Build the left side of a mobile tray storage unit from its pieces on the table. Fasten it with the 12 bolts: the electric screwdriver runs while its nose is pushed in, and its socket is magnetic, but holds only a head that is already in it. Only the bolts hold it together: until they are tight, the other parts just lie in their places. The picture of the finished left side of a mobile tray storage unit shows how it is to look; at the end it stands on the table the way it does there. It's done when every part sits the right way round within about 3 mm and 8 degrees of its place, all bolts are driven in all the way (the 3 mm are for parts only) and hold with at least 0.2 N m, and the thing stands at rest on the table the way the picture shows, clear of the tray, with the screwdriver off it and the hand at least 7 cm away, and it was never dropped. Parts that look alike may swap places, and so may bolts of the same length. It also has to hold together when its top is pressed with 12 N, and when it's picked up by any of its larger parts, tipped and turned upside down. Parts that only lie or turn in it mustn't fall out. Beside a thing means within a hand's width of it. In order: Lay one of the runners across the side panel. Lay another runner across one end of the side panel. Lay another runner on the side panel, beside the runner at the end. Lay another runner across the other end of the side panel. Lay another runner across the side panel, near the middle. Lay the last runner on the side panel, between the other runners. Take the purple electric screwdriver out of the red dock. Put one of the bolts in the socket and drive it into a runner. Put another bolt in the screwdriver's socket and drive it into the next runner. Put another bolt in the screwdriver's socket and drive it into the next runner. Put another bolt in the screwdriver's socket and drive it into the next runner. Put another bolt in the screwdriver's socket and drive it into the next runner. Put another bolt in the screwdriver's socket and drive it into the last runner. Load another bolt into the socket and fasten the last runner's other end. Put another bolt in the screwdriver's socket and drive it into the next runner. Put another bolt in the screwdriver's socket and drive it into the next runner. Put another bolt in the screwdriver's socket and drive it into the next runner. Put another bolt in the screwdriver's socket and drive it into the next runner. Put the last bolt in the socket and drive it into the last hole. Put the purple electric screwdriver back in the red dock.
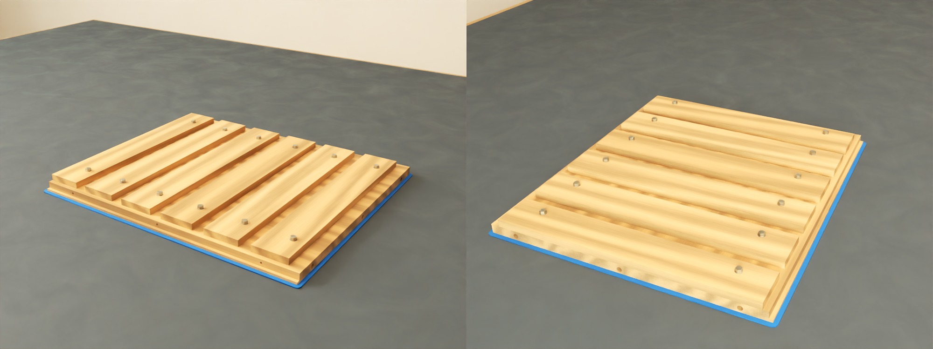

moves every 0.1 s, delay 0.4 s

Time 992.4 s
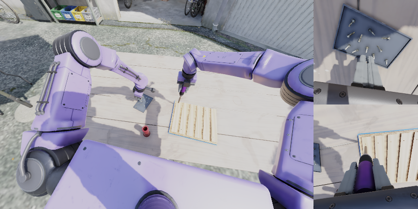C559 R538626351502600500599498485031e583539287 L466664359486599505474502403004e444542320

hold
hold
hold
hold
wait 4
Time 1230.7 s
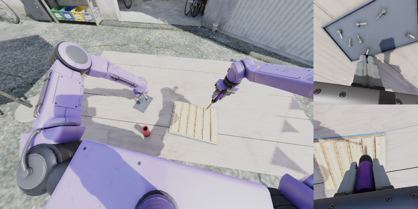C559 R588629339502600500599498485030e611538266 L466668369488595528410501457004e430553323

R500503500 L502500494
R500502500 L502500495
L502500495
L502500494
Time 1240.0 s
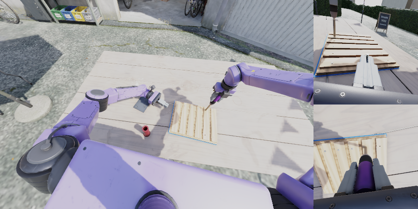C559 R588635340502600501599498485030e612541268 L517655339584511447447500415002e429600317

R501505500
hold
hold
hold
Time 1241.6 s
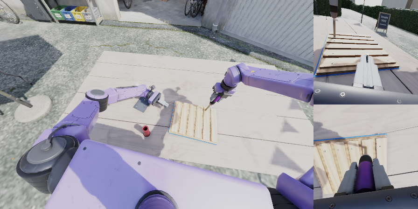C559 R588635340502600501599498485030e612541269 L517655339584511447447500415002e429600317

hold
hold
hold
hold
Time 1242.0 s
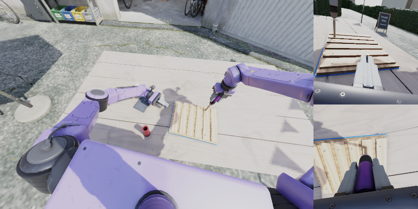C559 R588635340502600501599498485030e612541269 L517655339584511447447500415002e429600317

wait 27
R501503500
R501501500
R501497500
R500493499
R494483499
R487470499
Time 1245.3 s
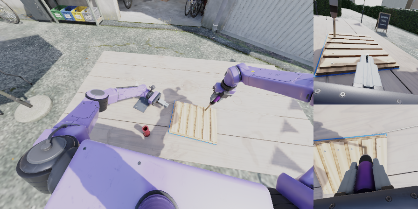C559 R588635340502600500599498485030e612541269 L517655339584511447447500415002e429600317

R472459499
R459456499e483475501
R450457499
R447458500
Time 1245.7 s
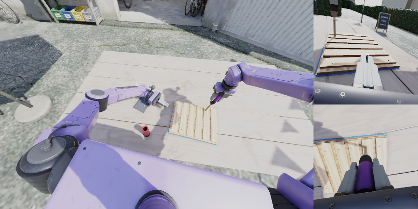C560 R587632339502600500599499485030e611538267 L517655339584511447447500415002e428600316

R446461499
R446463499
R444469499
R442476500
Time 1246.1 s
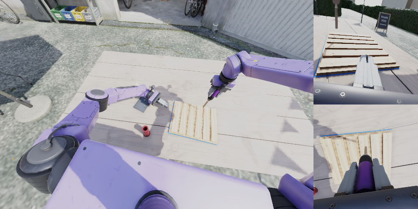C559 R575618339502600501599498485030e605530268 L517655339584511447447500415002e428600316

R440486500
R438494500
R437503499
R436508499
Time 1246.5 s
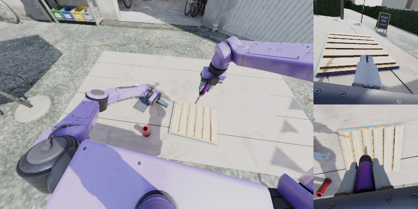C559 R556606339502600500599498485030e597525271 L517655339584511447447500415002e428600316

R441511499e462504520
R448510500
R461508500
R473505500
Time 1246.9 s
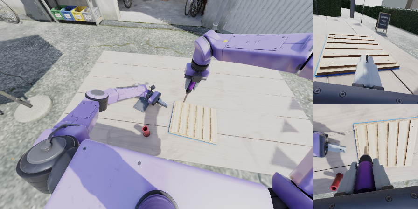C559 R536605339502600500599498485030e585525278 L517655339584511447447500415002e428600316

R486502499
R494501499
hold
hold
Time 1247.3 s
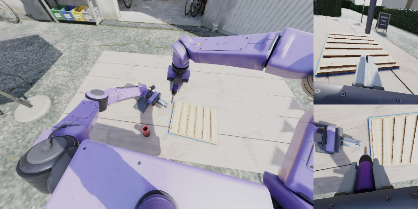C560 R519608339502600500599498485030e576526282 L517655339584511447447500415002e429600316

R500499500
hold
hold
hold
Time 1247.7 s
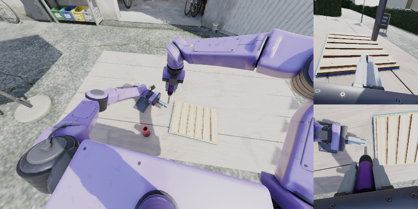C559 R516609339502600500599498485030e574527283 L517655339584511447447500415002e428600316

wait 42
R500500500
R500502500
R500507502
R501512503
R501516504
R501516503
R501513502
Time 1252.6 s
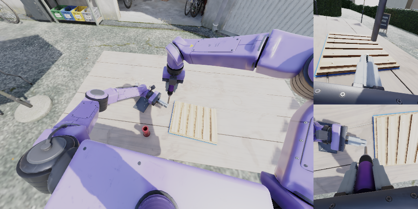C559 R517609339502600500599498485030e574527283 L517655339584511447447500415002e428600316

R501510500
R500508500
R500506499
R500506499
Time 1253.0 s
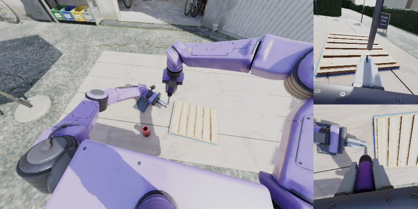C560 R517614340502600500599498485030e574530285 L517655339584511447447500415002e428600316

R500505499
hold
hold
R500503500
